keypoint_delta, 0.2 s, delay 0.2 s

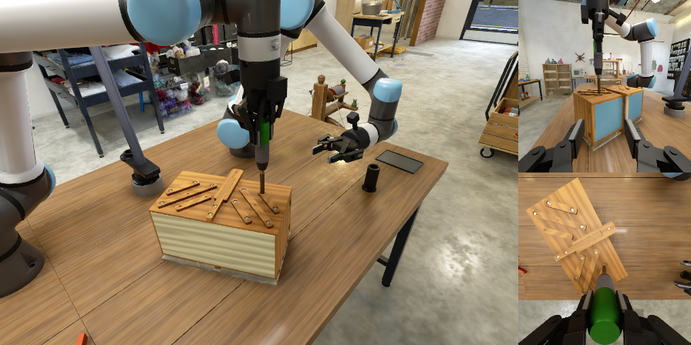R -2 277 553, 0 100 0, 70 0 72, 31. L 176 429 711, -81 -1 -59, -59 0 81, 55. Camera 619, -1 57 82, 100 3 0

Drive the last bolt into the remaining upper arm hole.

R513485474508500506494500492 L500500500497500504503500496
